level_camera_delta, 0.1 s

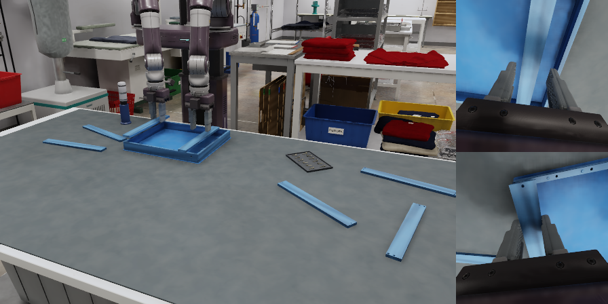R -285 467 1497, 0 100 1, 92 1 -40, 32. L -101 451 1339, 0 100 0, 92 0 -40, 50. Base. Camera 532, 0 38 92, 100 0 0

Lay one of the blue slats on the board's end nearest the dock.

R501507499500500500490 L500500500500500500500 B500500500
